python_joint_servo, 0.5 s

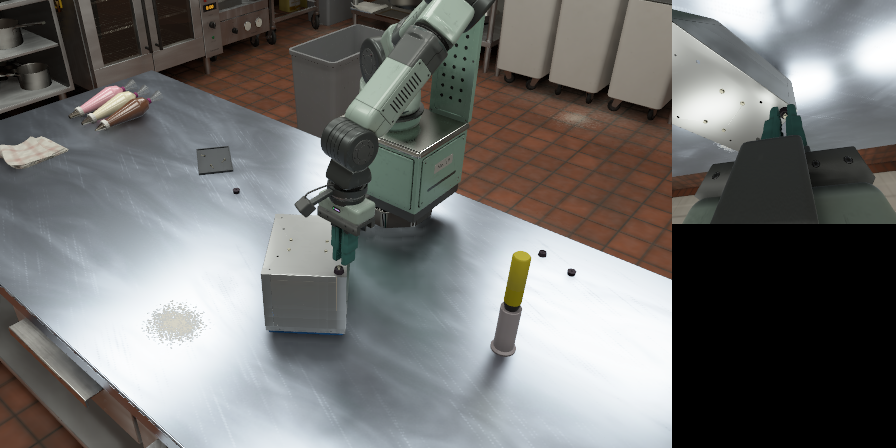R joints -64 49 -51 107 50 47 170, 424 191 185, 4 -1 -100, 5 100 -1, 11. Camera 1136 790 892, -62 -54 -57, -66 75 0
arm.servo_j([-1.121, 0.858, -0.882, 1.869, 0.880, 0.820, 2.969])
arm.gripper.move(0.011)

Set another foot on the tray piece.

arm.servo_j([-1.243, 0.775, -0.813, 1.932, 0.807, 0.773, 2.638])
arm.gripper.move(0.015)
